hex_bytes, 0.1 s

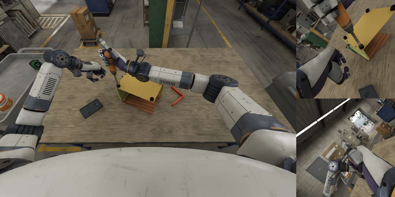R -231 298 391, -91 -15 -38, -35 -16 92, 0, tips 67 94 79, 22 37 74, 5 33 68, -11 30 66, -28 42 74. L -286 478 434, 0 100 0, -70 0 -71, 5, tips 18 -33 106, 18 -61 108, 6 -44 74, -10 -40 66, -21 -39 60. Base. Head 0 58. Camera 717, 0 85 53, 100 0 0

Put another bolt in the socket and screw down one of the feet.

7F27FE7FE800800800FFF800800800800800800800800800800800800800800800800800800800800800F3B800800800800800800800800800800800800800800800800800800800800
